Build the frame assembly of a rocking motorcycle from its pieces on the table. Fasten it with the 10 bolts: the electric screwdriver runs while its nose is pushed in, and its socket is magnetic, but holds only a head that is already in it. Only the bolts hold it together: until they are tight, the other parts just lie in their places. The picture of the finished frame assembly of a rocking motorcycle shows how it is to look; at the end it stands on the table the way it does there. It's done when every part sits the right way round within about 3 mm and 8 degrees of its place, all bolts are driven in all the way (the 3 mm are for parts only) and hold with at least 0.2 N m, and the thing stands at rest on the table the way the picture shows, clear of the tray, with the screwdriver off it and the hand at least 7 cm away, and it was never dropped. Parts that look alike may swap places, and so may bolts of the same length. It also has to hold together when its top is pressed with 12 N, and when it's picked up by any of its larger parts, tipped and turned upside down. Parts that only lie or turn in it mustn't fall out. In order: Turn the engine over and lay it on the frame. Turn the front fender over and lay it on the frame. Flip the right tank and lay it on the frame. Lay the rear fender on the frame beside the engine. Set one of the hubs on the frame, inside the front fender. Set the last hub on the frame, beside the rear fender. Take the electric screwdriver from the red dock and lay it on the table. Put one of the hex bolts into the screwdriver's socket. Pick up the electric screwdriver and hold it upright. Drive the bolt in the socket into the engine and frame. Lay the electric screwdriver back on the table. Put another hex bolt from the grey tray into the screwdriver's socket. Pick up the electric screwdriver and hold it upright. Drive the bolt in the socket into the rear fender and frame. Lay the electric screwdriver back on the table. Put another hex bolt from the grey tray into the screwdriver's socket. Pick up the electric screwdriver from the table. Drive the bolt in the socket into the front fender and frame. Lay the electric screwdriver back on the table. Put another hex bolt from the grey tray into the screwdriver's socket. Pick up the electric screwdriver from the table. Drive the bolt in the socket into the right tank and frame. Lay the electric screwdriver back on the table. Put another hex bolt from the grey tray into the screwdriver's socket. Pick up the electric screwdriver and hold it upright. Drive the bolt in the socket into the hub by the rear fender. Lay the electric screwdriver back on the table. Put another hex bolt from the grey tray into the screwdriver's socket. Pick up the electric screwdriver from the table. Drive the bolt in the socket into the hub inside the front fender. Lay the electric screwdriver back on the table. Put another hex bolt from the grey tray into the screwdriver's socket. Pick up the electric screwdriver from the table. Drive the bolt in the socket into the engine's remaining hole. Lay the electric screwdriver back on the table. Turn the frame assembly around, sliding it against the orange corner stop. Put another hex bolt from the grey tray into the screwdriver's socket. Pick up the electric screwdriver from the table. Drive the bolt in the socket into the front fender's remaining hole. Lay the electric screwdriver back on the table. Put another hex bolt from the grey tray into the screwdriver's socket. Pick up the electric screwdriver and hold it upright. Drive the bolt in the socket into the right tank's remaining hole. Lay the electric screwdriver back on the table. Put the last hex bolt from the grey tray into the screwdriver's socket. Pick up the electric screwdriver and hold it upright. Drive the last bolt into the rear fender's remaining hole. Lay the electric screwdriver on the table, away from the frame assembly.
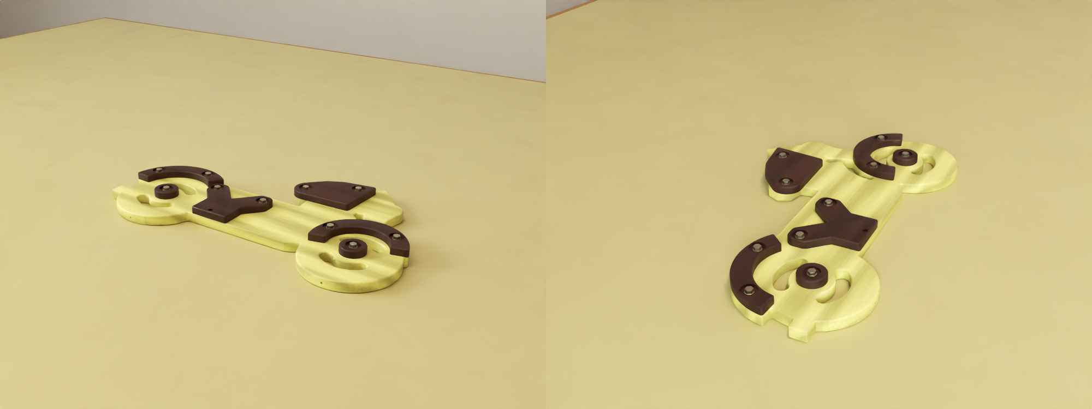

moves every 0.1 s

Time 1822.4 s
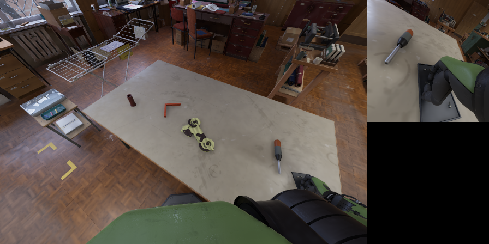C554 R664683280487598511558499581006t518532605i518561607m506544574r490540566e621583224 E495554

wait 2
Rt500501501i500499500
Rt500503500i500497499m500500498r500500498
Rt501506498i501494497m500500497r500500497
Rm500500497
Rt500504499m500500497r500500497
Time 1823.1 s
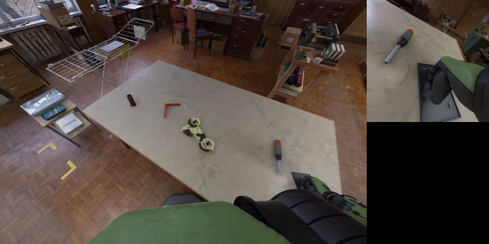C554 R664683280487598511558499581000t518536604i519557606m506544572r490540564e621583224 E495554

Rt500502500i500498500m500500497r500500497
Rt500502500m500500497r500500497
Rt500502500i500498500m500500497r500500497
Rt500502500i500497500m500500497r500501497
Rt500502500m500500497r500501497
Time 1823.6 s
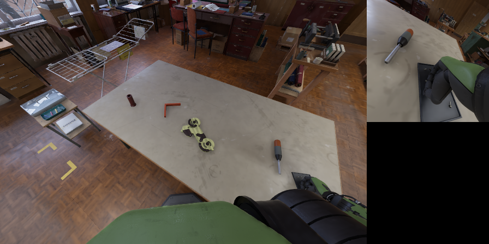C554 R664683280487598511558499581000t518540604i519554605m506544566r490541559e621583224 E495554

Rm500500497
Rt500502500i500499500m500501498r500501498
hold
Rt499501500m500501500r500501500
Rt499500501i500499501m500500501r500500501
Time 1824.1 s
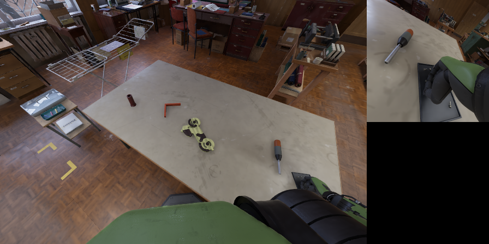C554 R664683280487598511558499581000t518540604i519554606m506545564r490542557e621583224 E495554

Ri500500501m500500502r500500502
Rt500502500i500498500m500500502
Rt500504498i500497498m500500501
Rm500500499r500500499
Rt500505498i501496498m500500498
